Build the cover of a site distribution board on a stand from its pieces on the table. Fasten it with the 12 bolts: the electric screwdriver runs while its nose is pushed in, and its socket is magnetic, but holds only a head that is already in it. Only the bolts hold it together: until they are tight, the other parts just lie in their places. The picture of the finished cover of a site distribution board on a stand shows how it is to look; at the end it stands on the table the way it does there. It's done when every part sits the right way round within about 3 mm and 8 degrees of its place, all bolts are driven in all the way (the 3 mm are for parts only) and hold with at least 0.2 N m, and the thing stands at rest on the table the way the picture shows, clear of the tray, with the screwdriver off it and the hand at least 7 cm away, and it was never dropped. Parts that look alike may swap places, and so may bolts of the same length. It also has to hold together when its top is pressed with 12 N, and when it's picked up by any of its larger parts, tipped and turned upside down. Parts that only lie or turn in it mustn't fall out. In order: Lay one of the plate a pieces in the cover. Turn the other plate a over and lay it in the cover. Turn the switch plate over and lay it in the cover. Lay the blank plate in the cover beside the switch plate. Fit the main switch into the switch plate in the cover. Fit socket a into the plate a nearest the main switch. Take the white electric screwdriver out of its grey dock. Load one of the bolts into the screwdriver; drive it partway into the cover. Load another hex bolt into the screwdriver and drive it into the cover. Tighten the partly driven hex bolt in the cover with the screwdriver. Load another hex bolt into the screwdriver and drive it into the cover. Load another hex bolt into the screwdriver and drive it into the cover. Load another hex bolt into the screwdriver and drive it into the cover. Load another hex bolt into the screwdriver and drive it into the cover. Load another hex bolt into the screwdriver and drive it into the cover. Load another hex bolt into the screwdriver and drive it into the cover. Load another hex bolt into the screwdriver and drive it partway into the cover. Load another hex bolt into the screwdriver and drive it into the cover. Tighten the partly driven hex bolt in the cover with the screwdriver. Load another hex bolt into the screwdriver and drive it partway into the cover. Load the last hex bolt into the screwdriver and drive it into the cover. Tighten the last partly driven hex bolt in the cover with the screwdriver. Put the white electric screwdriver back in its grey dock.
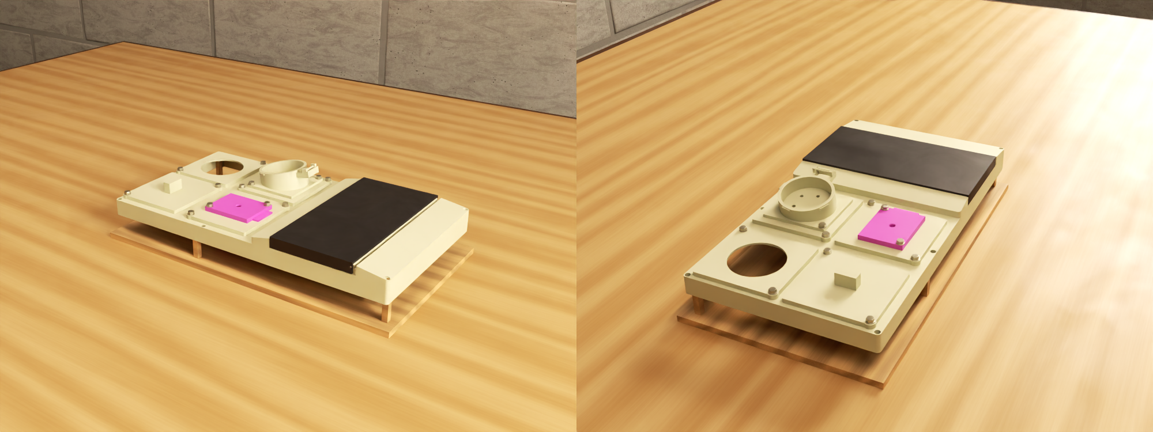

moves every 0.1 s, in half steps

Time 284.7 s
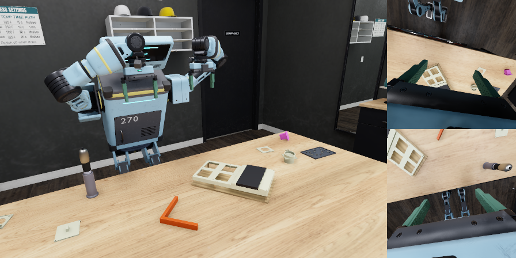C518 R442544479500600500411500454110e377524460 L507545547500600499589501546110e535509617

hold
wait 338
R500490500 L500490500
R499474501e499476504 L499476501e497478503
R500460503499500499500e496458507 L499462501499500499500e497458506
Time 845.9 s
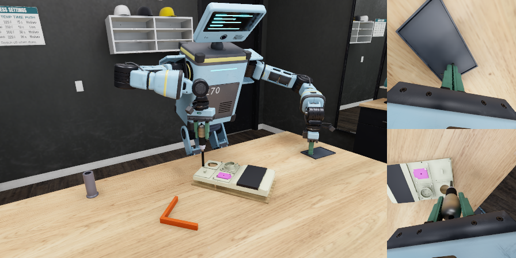C518 R503590482500600500406500535034e427520488 L646635524500600500460500408001e658553595

hold
R500508500
hold
R500508500
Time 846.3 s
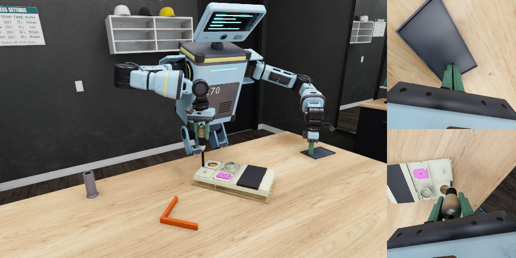C518 R503590482500600500406500535034e427520488 L646635524500600500460500408001e658553595

hold
hold
hold
hold
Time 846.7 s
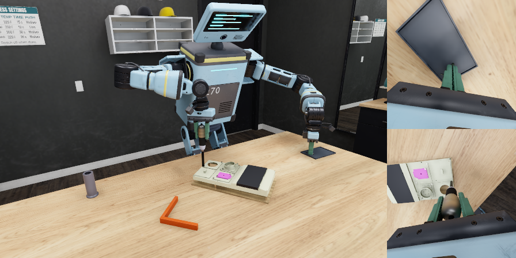C518 R503590482500600500406500535034e427520488 L646635524500600500460500408001e658553595

hold
hold
hold
hold
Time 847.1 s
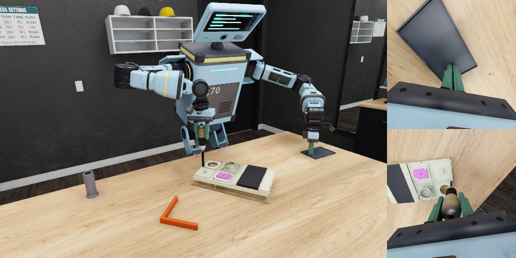C518 R503590482500600500406500535034e427520488 L646635524500600500460500408001e658553595

hold
hold
hold
hold
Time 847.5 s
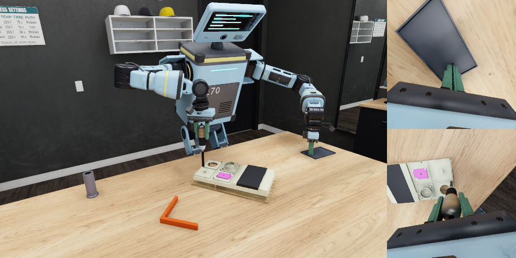C518 R503590482500600500406500535034e427520488 L646635524500600500460500408001e658553595

hold
hold
hold
hold
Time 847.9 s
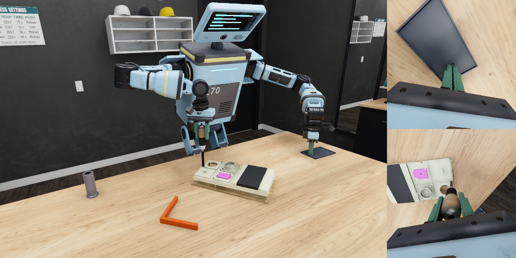C518 R503590482500600500406500535034e427520488 L646635524500600500460500408001e658553595

hold
hold
hold
hold
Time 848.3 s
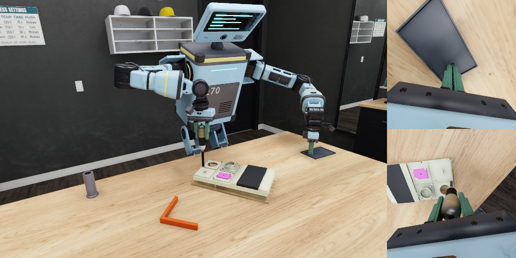C518 R503590482500600500406500535034e427520488 L646635524500600500460500408001e658553595

hold
hold
R501504499 L497490497497502500500
R504498498499500501500 L493472493494506500500
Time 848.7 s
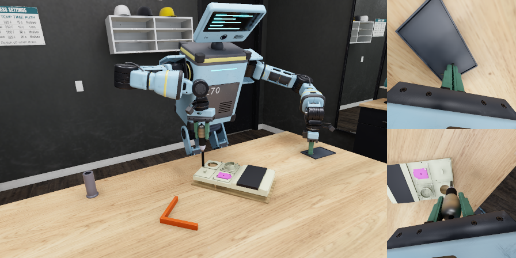C518 R503590482500600500406500535034e427520488 L645634524500600499459499409001e658552596

R510496501497500506500 L485462486487514499500
R520500505495500514500 L475466482482522499500
R527504509492500520500 L470476480476526499500
R531506510492500523500 L468484478475528501500
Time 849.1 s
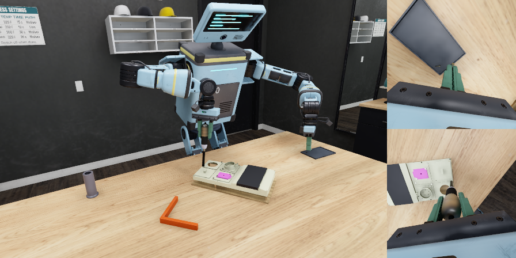C518 R507589483490599497407491535034e437518483 L640627521500599486446488416001e660550599

R531508510491500524500 L468488478476528499500
R533510512491500524500 L468488476474528498500
R533512512491500524500 L468488476473528500500
R530512512492500523500 L467486477473528500500
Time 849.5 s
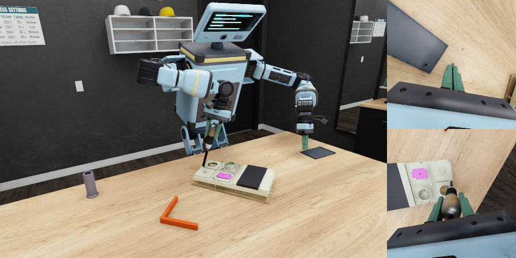C518 R513591485470595490410476537034e457517477 L633624516495595468430474433001e661550603

R529514510492500523500 L464484477473528500500
R527514509494500521500e582502497 L461486477475528501500e500498508
R526514508492500520500 L461486480475528501500
R522512509494500519500 L464482483474528498500
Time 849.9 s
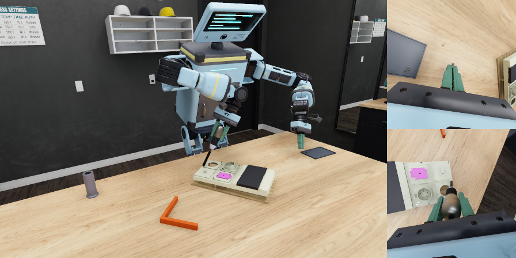C518 R519593487453587484416462539034e475518476 L625621511487587452418463455001e661550605

R519508509495500514500 L464484486474528498500
R513500507497500506500 L467482483475528501500
R506482503 L465484481475528501500
R501462501501500496500e492468503 L464484483474528498500
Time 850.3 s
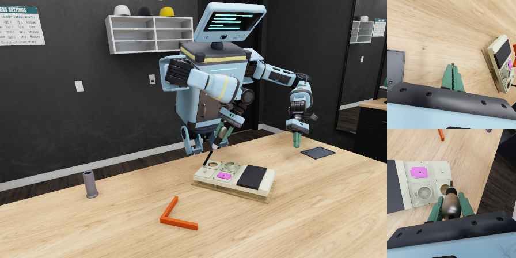C518 R522593489448583482419458540034e483518477 L618617507476577440411458481001e661551607

R501450501504500487500 L461484483473530500500
R504450501509500476500e448462500 L461484483475528501500
R507458501512500470500 L460486484476528499500
R508464500512500467500 L461484483474528498500
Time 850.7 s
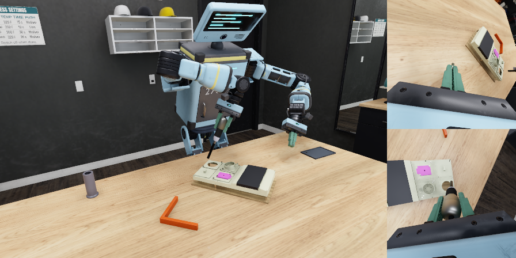C518 R523583489462592487413469538034e472511477 L610613504463565433410458509001e661552606

R507474501510500469500 L467488486476526499500e503484479
R504482501509500473500 L473490491480522501500
R503484503508500477500 L477488492483520501500e502478477
R503490503508500480500 L477490489483518501500
